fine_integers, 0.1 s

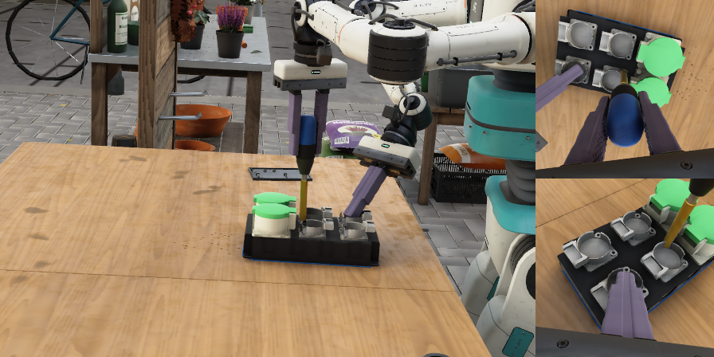R 349 117 827, 42 57 -71, 80 -60 0, 0. L 448 144 958, 0 -6 -100, 88 47 -3, 36. Base. Camera 337 1789 1363, 10 -96 -27, -99 -12 6
34865,11663,82704,-23473,-11712,-9706,0,44771,14367,95848,15973,26620,-814,3579,0,0,0

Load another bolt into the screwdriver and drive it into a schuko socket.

34620,11397,80932,-23715,-11787,-9313,0,44843,14361,96445,15944,26512,-759,2627,-4,-10,-2
